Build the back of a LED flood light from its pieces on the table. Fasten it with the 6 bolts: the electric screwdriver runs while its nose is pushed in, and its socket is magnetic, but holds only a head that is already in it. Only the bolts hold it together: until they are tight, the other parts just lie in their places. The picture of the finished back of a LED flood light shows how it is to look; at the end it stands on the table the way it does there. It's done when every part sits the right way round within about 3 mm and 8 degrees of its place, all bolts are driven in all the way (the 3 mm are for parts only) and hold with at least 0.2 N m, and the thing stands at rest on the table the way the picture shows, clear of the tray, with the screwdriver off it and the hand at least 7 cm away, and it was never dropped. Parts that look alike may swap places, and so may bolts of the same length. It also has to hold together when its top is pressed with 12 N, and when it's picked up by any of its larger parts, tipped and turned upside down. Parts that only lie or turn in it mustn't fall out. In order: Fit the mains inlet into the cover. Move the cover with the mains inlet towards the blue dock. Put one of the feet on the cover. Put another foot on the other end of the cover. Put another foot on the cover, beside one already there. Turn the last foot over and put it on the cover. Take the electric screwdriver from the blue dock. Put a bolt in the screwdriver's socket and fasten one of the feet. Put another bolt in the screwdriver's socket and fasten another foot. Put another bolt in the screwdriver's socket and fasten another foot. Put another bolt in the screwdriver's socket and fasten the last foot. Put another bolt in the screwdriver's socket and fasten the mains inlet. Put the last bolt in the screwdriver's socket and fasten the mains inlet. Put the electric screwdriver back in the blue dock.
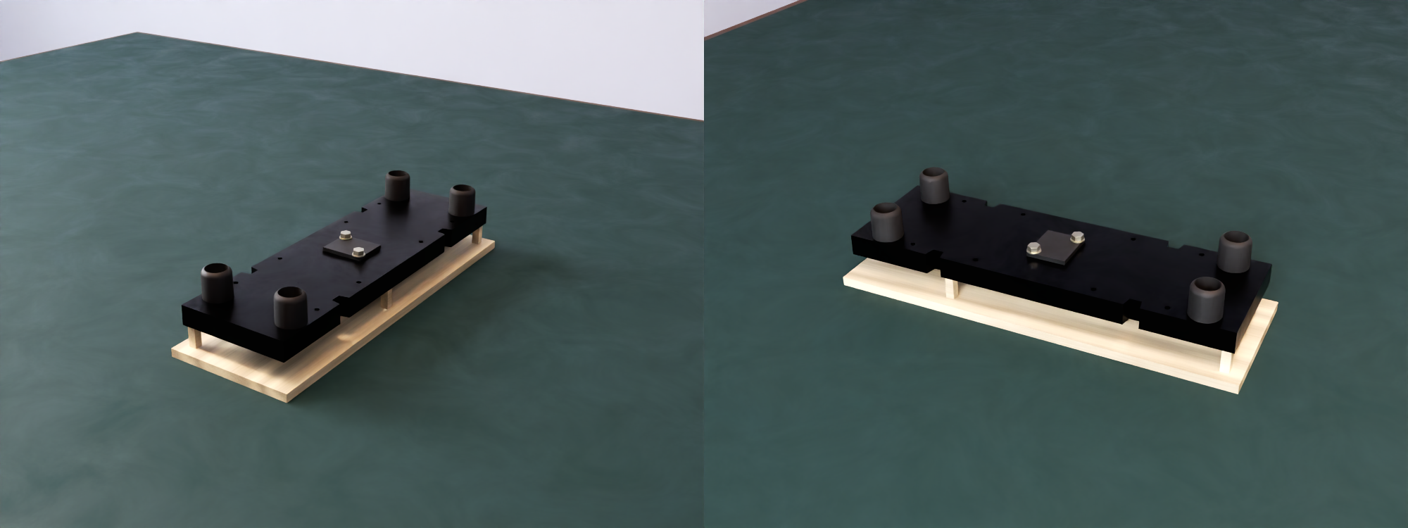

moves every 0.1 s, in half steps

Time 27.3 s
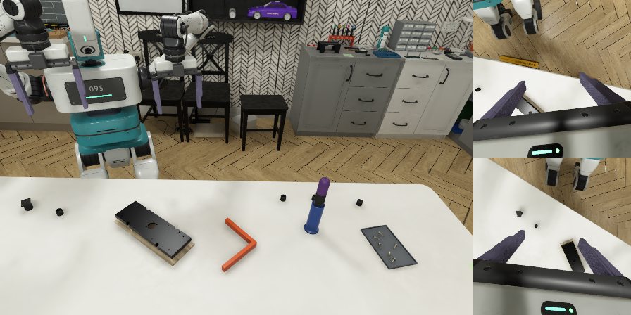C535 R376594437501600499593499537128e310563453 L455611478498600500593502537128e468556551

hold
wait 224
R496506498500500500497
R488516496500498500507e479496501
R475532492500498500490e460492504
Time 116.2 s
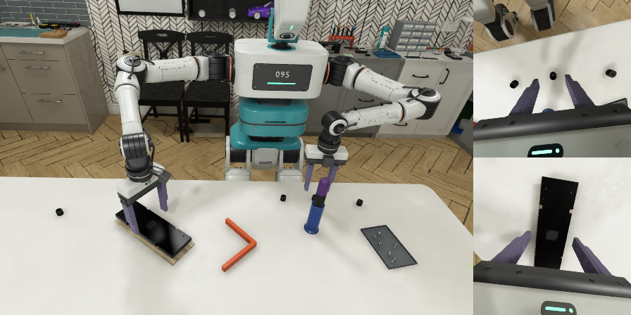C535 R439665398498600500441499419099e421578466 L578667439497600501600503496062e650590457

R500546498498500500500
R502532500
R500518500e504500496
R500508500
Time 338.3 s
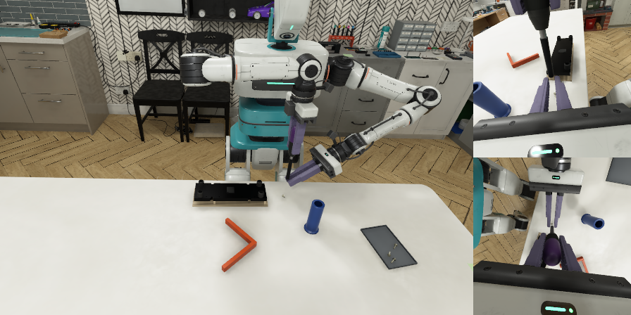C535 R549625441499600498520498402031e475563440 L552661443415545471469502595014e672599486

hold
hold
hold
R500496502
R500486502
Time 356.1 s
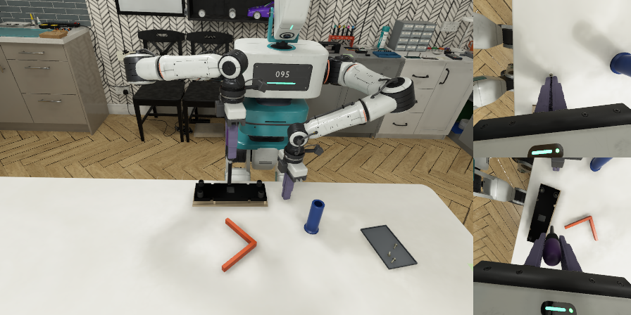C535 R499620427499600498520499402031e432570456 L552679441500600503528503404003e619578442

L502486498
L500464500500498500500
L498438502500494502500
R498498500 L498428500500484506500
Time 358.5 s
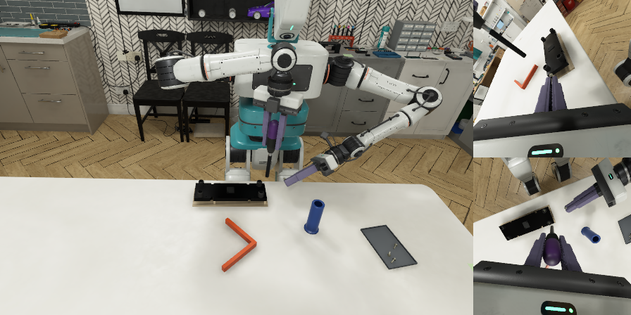C535 R532616431500600499590499457031e459566442 L551663442413540472497554584003e669597480

R536490505498470498500 L500496500521490519500
R536492507500470500500 L502500502521490519500e492492486
R538498507500470500500e536494495 L502500502523488523500
R542510507500468500500e534486499 L500496500537484533500e492512490
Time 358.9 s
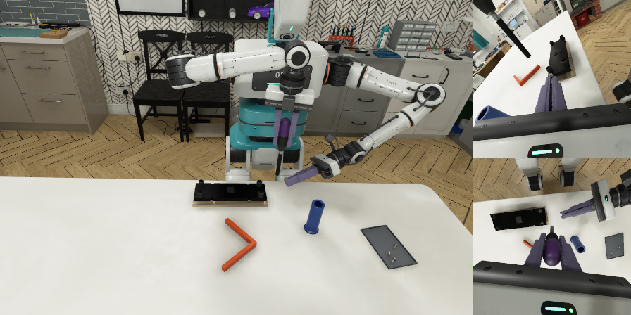C535 R541615433501600498598499480031e467565441 L551663442410531470482537591003e667593476

R538522505500470500500 L500494502545484539500
R522530503500482500500 L502496502539488535500
R508526502 L502496500527492525500
R500516502 L500500500516496513500
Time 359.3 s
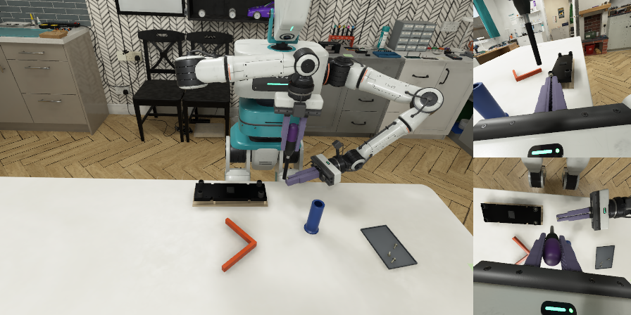C535 R546620434501600498600499494031e472566440 L551661443407517469469504595003e665596473

L498500500
hold
hold
hold
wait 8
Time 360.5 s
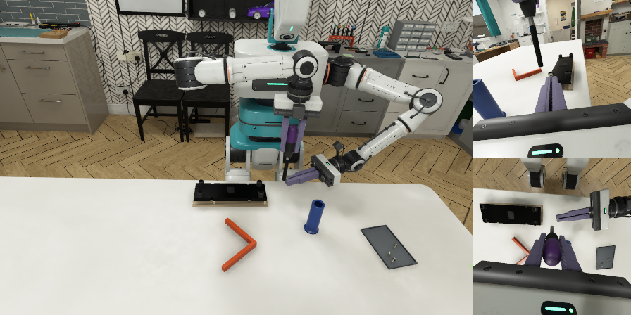C535 R546621434501600498600499494031e471566440 L551661443407516468468501595003e665596473

R502498504
R506500510
R511504518
R517506527
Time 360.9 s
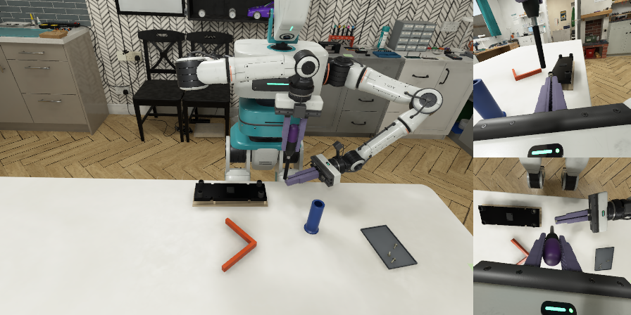C535 R548621436501600498600499494031e472566440 L551661443407516468468501595003e665596473

R517506531
R513506524
R508506514
R504506506
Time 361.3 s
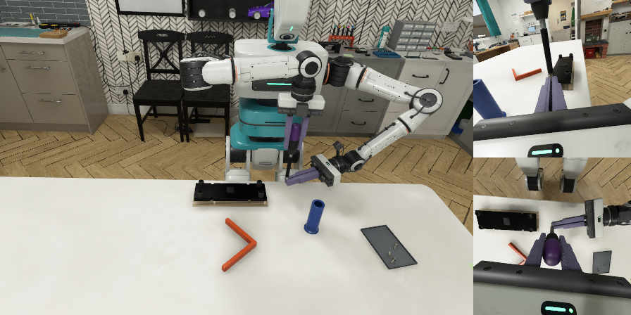C535 R550623441501600498600499494031e475566439 L551661443407516468468501595003e665596473

hold
R502500500
R500502500
R500506500
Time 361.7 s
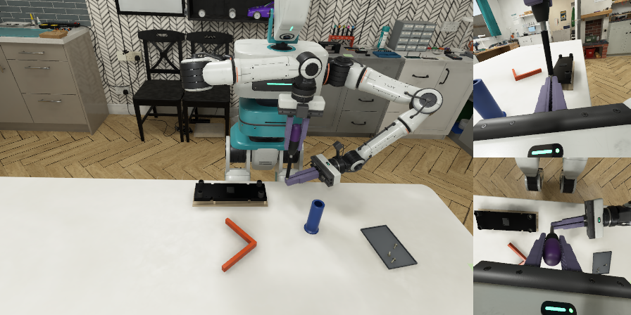C535 R550624441501600498600499494031e475566439 L551661443407517468468501595003e665596473

R500506498500508500500
R500504498500538500500
R500502500500566500500e496484504 L500496500
R500502500500582500500
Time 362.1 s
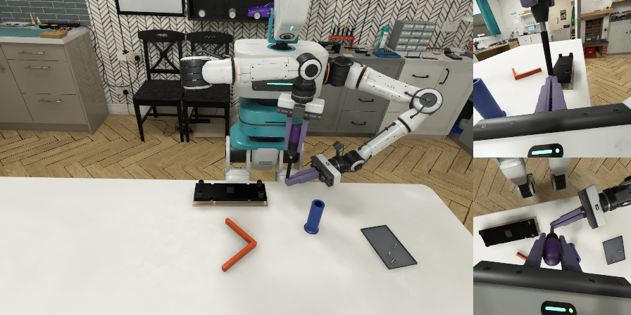C535 R550624441501600498592499460031e475565439 L551662443407517468468501595002e665596473

R500502500500588500500 L500496500
R500502500500590500500
R500502500500590500500
R500502500500590500500e500476508
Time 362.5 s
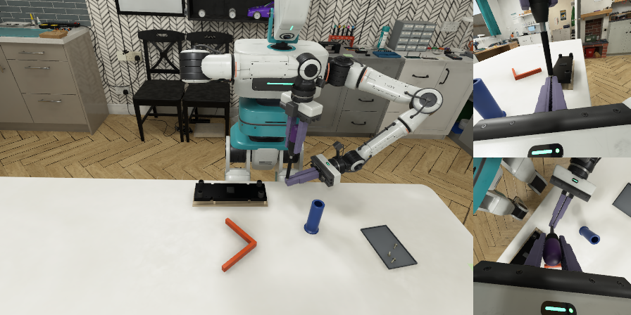C535 R549624441500600498547498412031e475562441 L551662443407517468468501595003e665596473

R500502500500578500500
R500502500500544500500
hold
hold
